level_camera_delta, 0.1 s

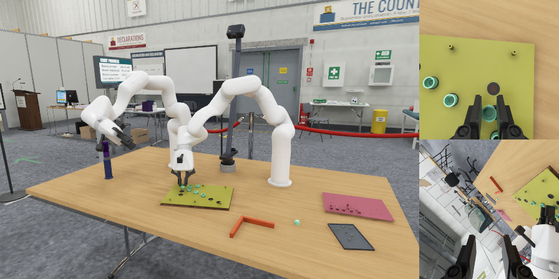R -359 259 1069, 81 40 -43, 2 71 71, 34. L -136 476 1146, -2 84 -54, -100 3 7, 19. Camera 547, 0 23 97, 100 1 0

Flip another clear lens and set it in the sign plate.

R500500500 L493510509496504504491
